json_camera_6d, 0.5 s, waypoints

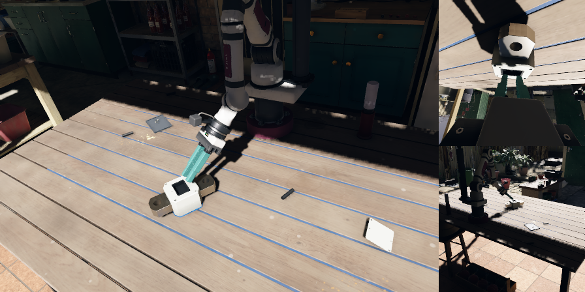R -86 81 863, -53 83 20, 46 47 -75, 17. Camera 650, -14 -80 -59
{"arm": {"position": [-0.086, 0.081, 0.863], "rotation": [0.712, 0.303, 0.633, 0.464, 0.473, -0.749], "gripper": 0.017}}

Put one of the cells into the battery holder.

{"arm": {"position": [-0.058, 0.060, 0.843], "rotation": [0.867, 0.324, 0.378, 0.136, 0.576, -0.806], "gripper": 0.021}}
